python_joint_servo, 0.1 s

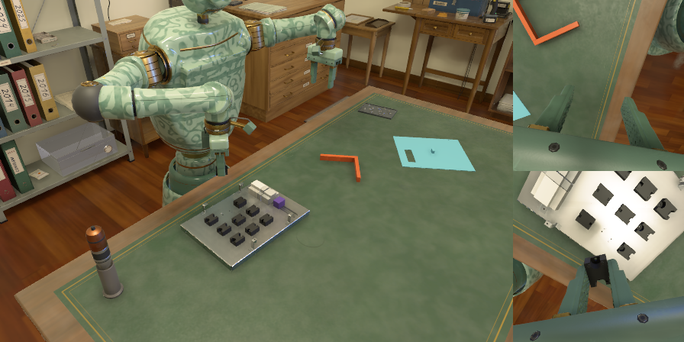R joints 116 60 -102 119 -117 104 -22, 456 -269 161, 1 0 -100, 74 -67 1, 24. L joints 112 58 -79 121 -123 129 -71, 429 249 250, 0 0 -100, -100 0 0, 60. Torso joints 232. Base. Camera 1140 -871 775, -56 61 -57, 74 67 -1
right.servo_j([2.028, 1.042, -1.788, 2.069, -2.048, 1.815, -0.391])
right.gripper.move(0.024)
left.servo_j([1.953, 1.011, -1.380, 2.114, -2.141, 2.258, -1.245])
left.gripper.move(0.060)
torso.move(0.232)
base.move(0.000, 0.000, 0.000)

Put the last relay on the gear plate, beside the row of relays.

right.servo_j([1.988, 1.036, -1.831, 2.042, -2.065, 1.734, -0.653])
right.gripper.move(0.000)
